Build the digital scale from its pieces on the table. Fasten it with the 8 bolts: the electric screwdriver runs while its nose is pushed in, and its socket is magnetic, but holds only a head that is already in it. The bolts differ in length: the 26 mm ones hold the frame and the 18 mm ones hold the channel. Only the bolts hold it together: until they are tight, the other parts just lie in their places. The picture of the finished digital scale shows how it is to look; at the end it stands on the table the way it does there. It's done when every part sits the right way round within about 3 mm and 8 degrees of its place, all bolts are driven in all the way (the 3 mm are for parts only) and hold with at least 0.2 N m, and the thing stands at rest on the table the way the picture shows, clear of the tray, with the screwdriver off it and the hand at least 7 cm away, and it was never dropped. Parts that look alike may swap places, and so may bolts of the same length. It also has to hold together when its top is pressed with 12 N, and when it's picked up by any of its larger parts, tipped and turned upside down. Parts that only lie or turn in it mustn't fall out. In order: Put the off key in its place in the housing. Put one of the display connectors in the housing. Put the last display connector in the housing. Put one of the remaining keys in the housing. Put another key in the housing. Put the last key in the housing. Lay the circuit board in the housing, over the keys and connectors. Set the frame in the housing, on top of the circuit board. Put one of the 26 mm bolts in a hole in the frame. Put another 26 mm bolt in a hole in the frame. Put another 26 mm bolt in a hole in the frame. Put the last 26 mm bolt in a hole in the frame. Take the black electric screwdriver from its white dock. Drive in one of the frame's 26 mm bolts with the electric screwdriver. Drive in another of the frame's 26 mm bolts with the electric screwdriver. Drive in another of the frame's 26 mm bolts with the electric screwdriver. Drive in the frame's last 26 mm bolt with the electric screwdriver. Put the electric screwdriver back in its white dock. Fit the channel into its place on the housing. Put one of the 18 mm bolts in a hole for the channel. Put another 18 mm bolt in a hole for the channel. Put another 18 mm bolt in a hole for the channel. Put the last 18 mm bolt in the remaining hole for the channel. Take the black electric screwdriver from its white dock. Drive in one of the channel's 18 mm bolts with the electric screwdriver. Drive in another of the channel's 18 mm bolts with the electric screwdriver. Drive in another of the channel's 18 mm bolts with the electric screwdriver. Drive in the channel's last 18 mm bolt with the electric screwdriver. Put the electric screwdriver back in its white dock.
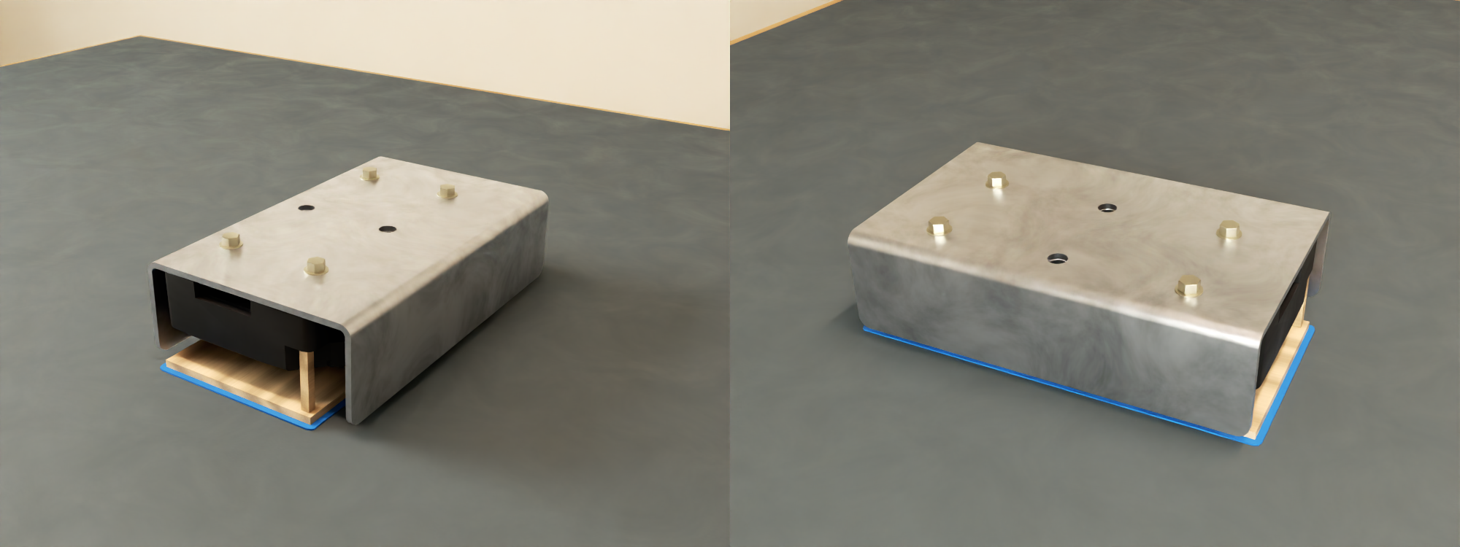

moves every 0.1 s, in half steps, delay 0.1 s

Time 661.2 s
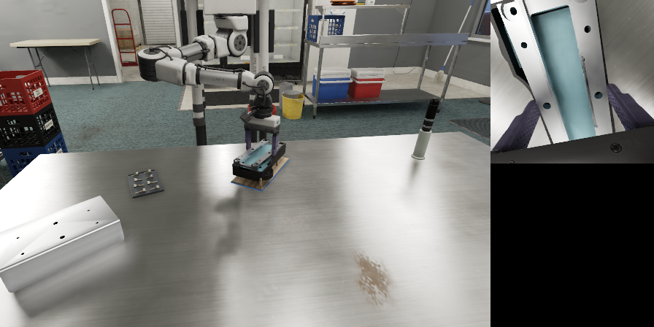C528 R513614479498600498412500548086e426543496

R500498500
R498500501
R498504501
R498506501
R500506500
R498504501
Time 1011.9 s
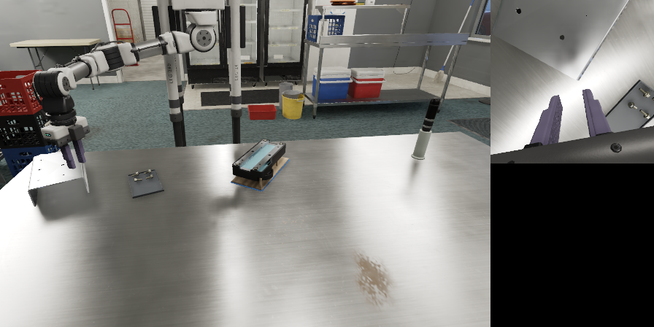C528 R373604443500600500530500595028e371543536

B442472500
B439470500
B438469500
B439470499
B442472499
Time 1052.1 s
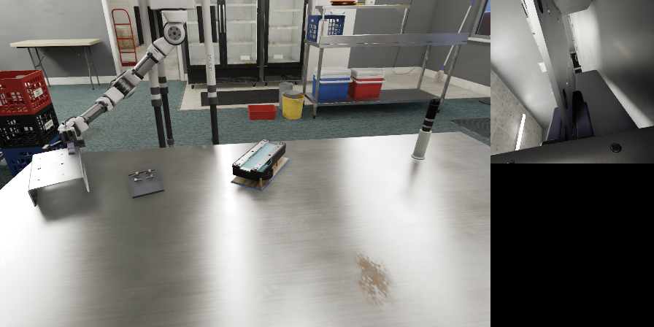C528 R350615476549503413498600503004e352589609

R508456494498512501500
R520448483494522501500
R532456474488530499500
R534462471488534499500
R535468473491536500500
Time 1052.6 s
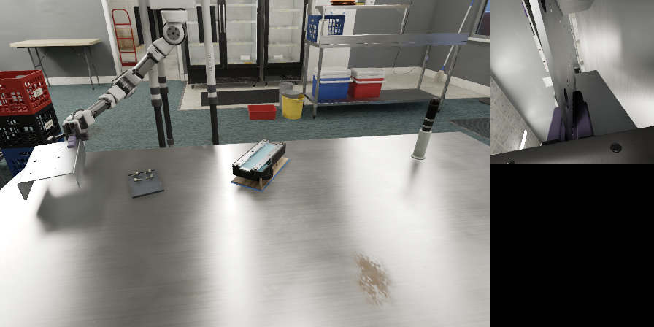C528 R354605472531502405499600502004e353592616

R540468477492536502500
R547468482492534502500
R553468486495534503500
R564466489495534503500
R572466492495534503500
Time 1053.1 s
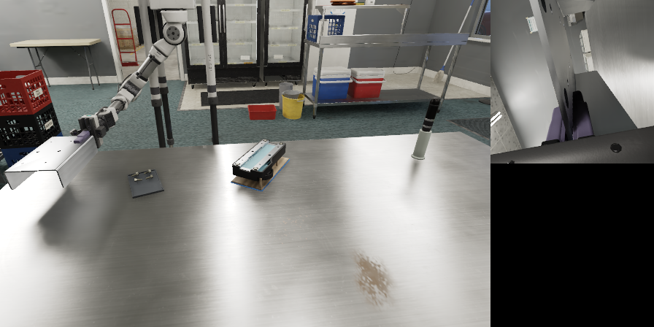C528 R366599467496500400498600500004e357595614

R577468496495534503500
R579468500497532504500
R579468504497532504500
R576470508497530504500
R570476509497526504500
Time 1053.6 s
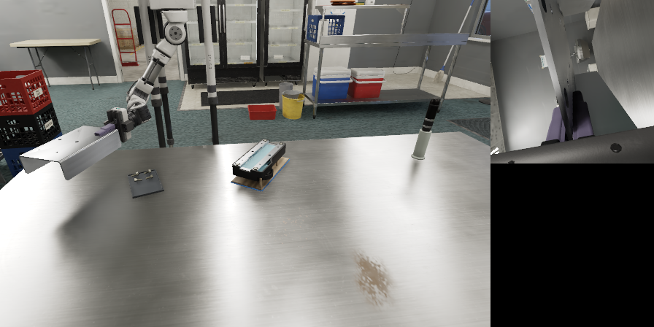C528 R385592467465500406498600501004e373603603

R556480507497520504500
R539484505497512504500
hold
R504494500
R500496500497500504500
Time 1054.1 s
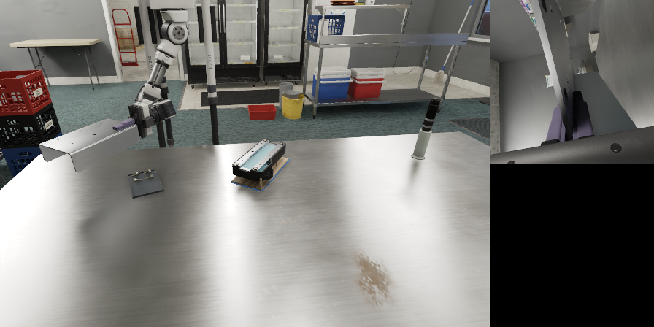C528 R396589468453501412498600502004e380605597

R501496502498502505500
hold
R500496500497500506500
hold
hold
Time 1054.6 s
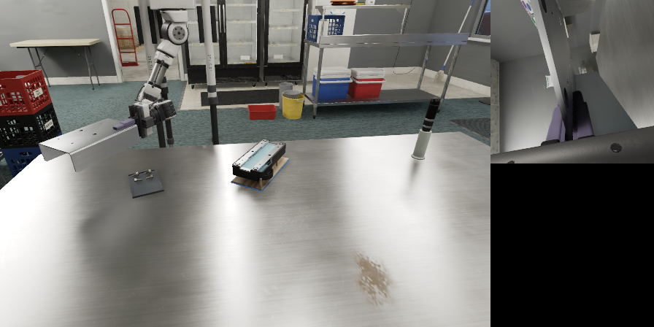C528 R396589468452499412496600501004e380605597

hold
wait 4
B500502500
B500505500
B500508500
B500511500
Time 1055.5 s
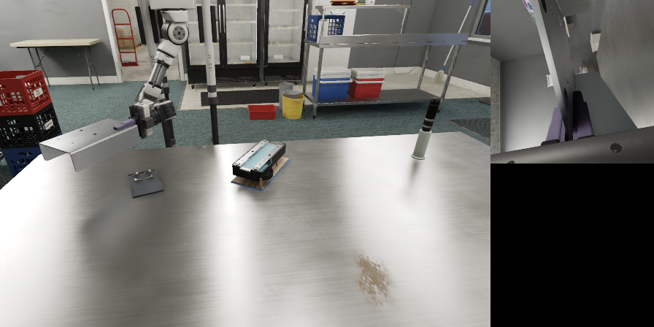C528 R397589468452500412496600501004e382605597

B500515500
B500518500
B500521500
B500524500
B500527500
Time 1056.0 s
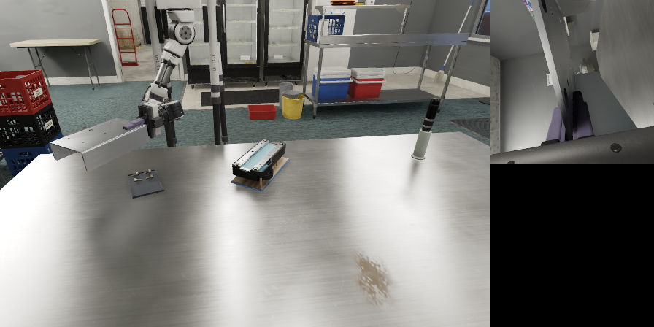C528 R406589469452499412496600501004e391605598

B501530500
B501532500
B500534500
B500536500
B500539500
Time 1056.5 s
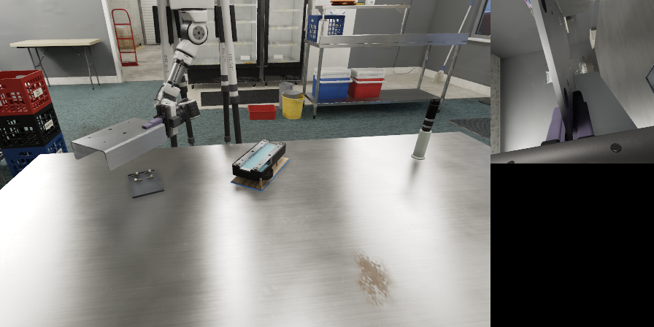C528 R422589471452500412496600501004e408605600

B500541500
B500543500
B500544500
B501545499
B501545499
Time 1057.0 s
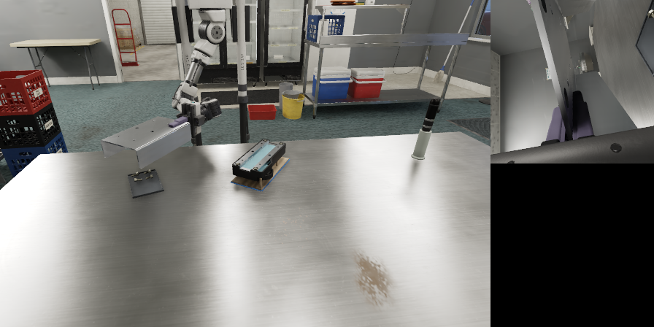C528 R444589473452499412496600501004e430605602

B500546500
B500547500
B500548500
B500548500
B500547500
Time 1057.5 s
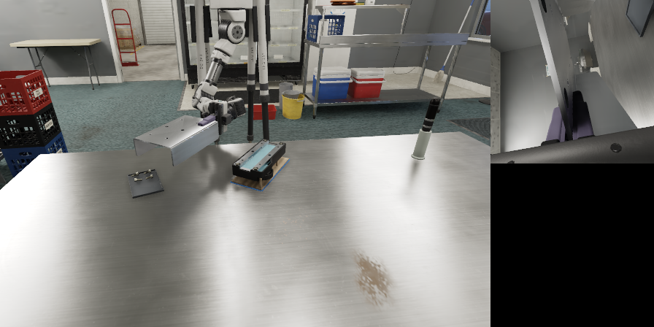C528 R468589476452499412496600501004e455605605

B501546500
B501546500
B500546500
B500544500
B500543500
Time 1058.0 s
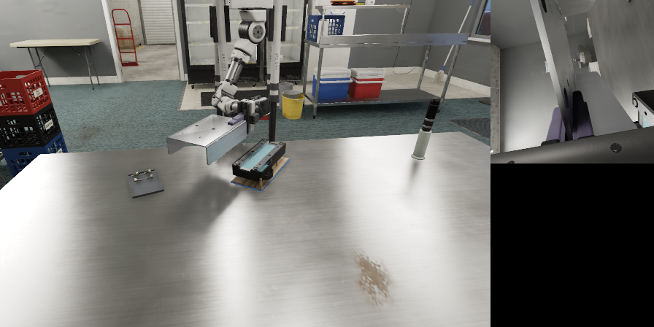C528 R492589478452500412496600501004e478605607

B500541500
B500540500
B500537500
B500535500
B500533500
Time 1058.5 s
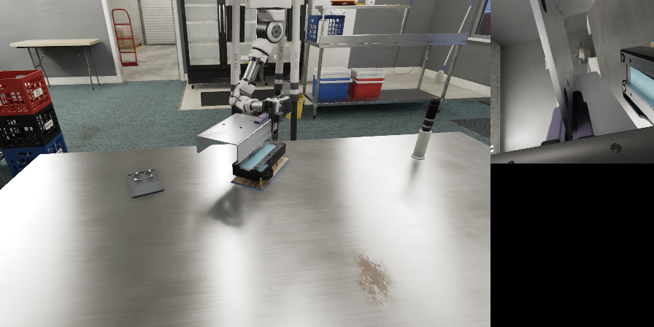C528 R512589480452499412496600501004e498605609

B501531500
B501528500
B500525500
B500522500
B500519500
